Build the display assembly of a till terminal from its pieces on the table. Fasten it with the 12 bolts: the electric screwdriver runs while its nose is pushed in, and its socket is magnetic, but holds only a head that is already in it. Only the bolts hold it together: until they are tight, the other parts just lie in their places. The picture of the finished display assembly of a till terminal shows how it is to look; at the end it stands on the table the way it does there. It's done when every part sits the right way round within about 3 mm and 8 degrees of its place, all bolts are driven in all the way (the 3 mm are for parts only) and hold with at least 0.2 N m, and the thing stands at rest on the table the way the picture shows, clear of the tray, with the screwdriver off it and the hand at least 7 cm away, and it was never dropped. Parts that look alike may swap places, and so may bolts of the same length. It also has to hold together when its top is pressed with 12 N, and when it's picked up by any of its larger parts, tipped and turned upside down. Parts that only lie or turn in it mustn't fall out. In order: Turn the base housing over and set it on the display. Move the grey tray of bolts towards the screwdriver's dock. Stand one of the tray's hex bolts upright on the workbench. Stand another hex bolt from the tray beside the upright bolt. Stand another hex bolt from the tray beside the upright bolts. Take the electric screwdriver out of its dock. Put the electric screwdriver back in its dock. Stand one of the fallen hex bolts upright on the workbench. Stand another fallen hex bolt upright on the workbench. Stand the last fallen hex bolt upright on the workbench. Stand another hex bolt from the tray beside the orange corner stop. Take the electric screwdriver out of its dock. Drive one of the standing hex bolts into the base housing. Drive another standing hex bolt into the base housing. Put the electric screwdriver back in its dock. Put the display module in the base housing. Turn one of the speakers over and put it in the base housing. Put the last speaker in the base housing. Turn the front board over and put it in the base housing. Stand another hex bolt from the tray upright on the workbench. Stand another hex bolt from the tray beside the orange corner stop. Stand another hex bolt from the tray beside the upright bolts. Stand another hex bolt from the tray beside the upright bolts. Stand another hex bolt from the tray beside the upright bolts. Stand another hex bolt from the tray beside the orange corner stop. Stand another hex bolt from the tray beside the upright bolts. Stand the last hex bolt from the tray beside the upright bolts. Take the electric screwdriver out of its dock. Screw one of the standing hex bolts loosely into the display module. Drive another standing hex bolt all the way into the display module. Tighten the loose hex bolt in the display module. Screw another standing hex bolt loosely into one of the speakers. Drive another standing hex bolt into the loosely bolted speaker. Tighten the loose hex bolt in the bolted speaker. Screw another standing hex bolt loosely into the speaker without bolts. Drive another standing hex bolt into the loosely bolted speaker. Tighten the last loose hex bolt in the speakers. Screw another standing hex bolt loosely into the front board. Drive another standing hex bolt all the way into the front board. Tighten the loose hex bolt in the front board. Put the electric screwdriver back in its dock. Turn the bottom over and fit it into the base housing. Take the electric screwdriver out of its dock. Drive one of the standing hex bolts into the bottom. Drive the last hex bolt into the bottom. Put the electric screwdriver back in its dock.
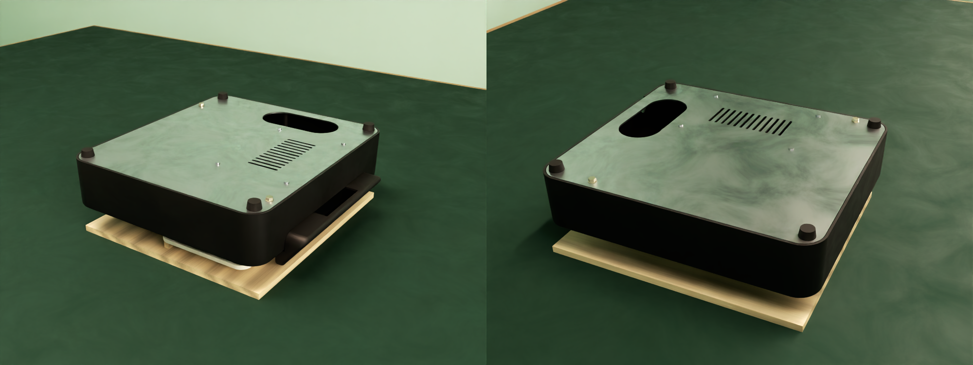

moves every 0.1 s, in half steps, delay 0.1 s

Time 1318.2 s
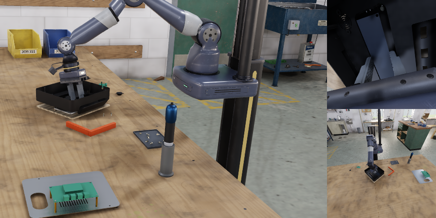C520 R423660701524596485419528552038e471549728

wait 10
R502498502500500500515
R502498502500500500505
hold
hold
hold
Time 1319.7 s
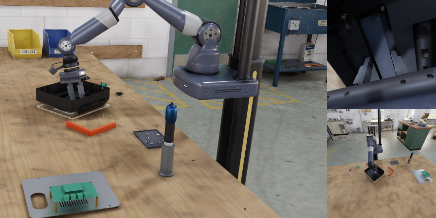C520 R423660701524596485419528551043e471549728

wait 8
R500494502
R498486504
R496466504
R494446504500500500504
R496432504502500502500
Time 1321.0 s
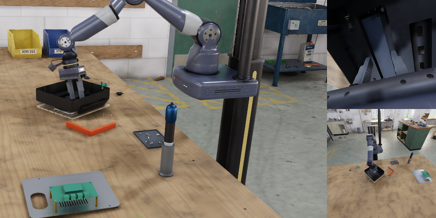C520 R422655702524596485419528552043e472547728

R500428506504500506517
R500434504508500512500
R496444502512500518518
R496452502514500520500
R498454504513500522511
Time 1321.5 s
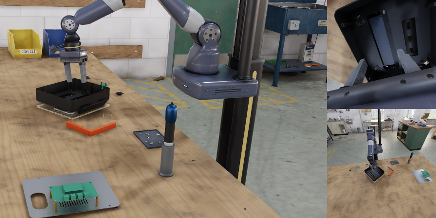C520 R421638703513599492417515553073e479535729

R498464504512500518500
R498474502510500512500
R500486502506500506500
hold
hold
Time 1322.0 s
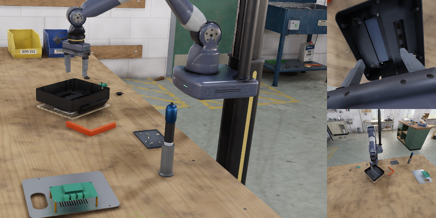C520 R420631703501600501416500554080e487526727

hold
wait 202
B500501500
B500508500
B501522500
B501537500
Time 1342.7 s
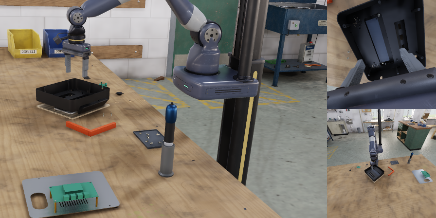C520 R421631702501600500416501554080e487526726

B501549499
R502498498500500502500 B502555499
R502498500 B502553500
B501548500
B501539499
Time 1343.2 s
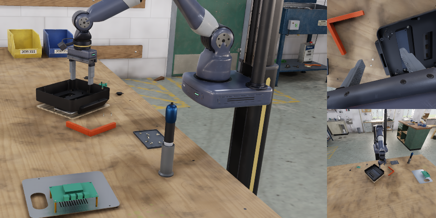C520 R431631676500600500416500554080e497526702

B501525499
hold
hold
hold
hold
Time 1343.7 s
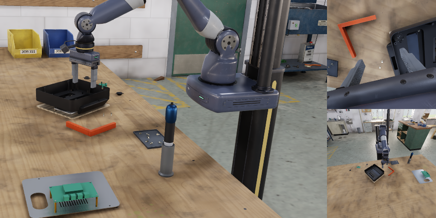C520 R434631669500600500416500554080e501526692

hold
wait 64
R502498502500500500503
R506498508496500498500
R510496518492500498495
R517494538484500496500
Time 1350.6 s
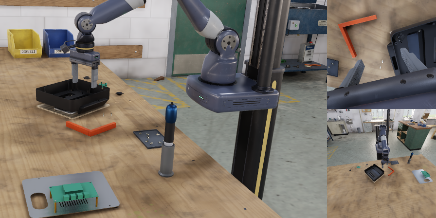C520 R435631669501600499416501554083e501526692

R527494557476500491491
R532494571468502491500
R536494577464504493496
R538494583462508499500
R538496583462510503496
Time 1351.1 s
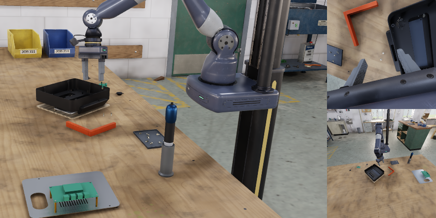C520 R442630684507597475417519553069e503520707

R540500585462514509500
R540500585466520513496
R538498585470524515500
R534494585474526519496
R530494583479528524500
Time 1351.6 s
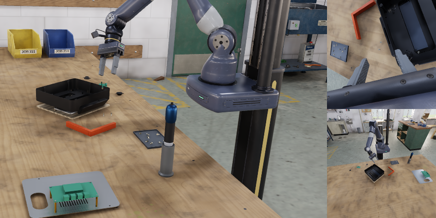C520 R452629708491583444424530557061e510516728

R530494583483532526496
R532496587487536528500
R532496591493536528496
R532496595501536526500
R532498599507538526497
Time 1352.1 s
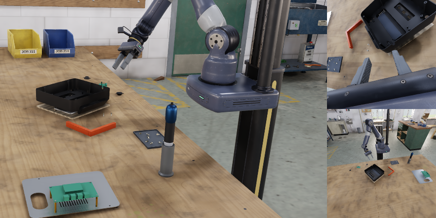C520 R461628732453567442438522575049e520513745

R530504595511538524500
R526512587514534520500
R520530567512526514500
R515550544510518508500
R509572524508510504500
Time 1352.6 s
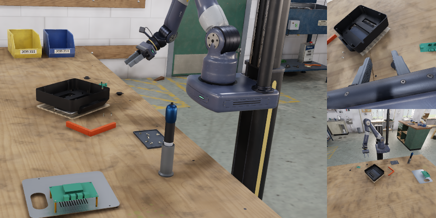C520 R468631756425558468463504593046e527516758

R504588508504504502503
R496590498
R488584492500500500497
R482568490
R476554489
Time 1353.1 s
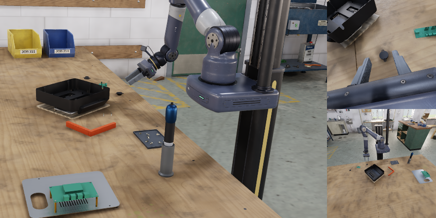C520 R468653759423557473467500594045e516535772

R478532491
R484518492
R492508496
hold
hold
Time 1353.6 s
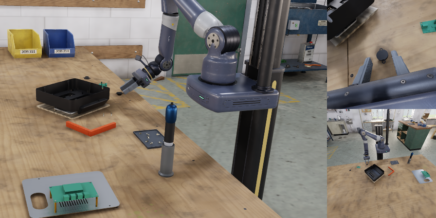C520 R463662757423558473467500594044e509544772

hold
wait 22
R500498498500500500503
R498500498
R496502498500498500495
R492504496
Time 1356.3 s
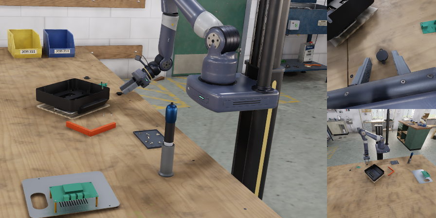C520 R463662757423558473467500594047e509544772

R492502496500500500495
R492502496
R492502496
R494504496500498500500
R494504498
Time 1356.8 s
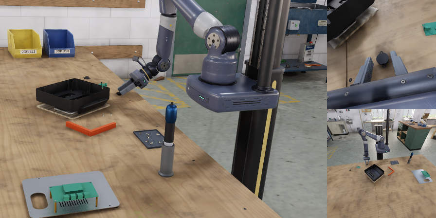C520 R461663756423558472466500594041e507545771

R496504500
R500504500
R502504500
R500504498
R500506498
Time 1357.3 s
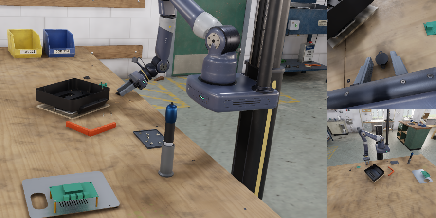C520 R460665756423558472465500594041e506546771

R502506498
R500500498
hold
hold
R502500500
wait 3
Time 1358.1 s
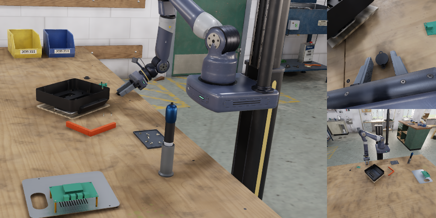C520 R460665756423557472465500594041e506547771

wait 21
R502498500
hold
hold
hold
R500498498
hold
hold
R500498500
hold
hold
hold
hold
hold
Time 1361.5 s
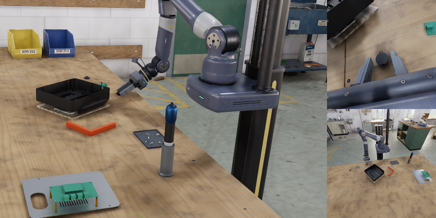C520 R460665756423558472465500594041e506546771

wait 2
R500500498500500500497
R500500498500500500497
R500498500500500500497
R502498500500500500497
R502500500500500502497
R500500500500500502497
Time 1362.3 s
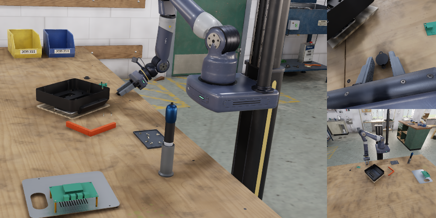C520 R460665756423558472465500594035e506546771

R500500500500500500497
R502498498500500498497
R502498498500500500497
R500500498500500500497
R500500500500500500497
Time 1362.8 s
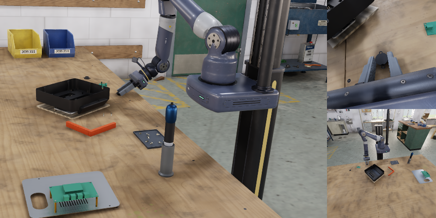C520 R460665756423557472465500594028e506546771

R500500500502500500497
R500500500502500500497
R500500500500500500497
R500500500500500500497
R500500500500500500497
R500500500500500500497
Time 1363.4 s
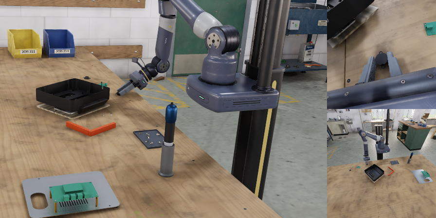C520 R460665756423557472465500594028e506546771

R500500500500500500497
R500500500500500500497
R500500498500502500497
R500500498500502500497
R500500498500500500497
R500500500500498500497
R502500500502500500497
